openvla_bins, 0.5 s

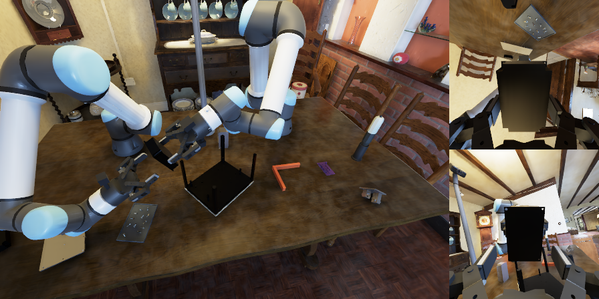R -241 54 636, 78 -62 6, 57 66 -49, 85. L -179 3 637, -78 62 -7, 57 66 -49, 71. Camera 1446, 0 -76 -66

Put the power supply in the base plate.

127 129 128 128 128 128 255 128 122 124 128 128 128 184
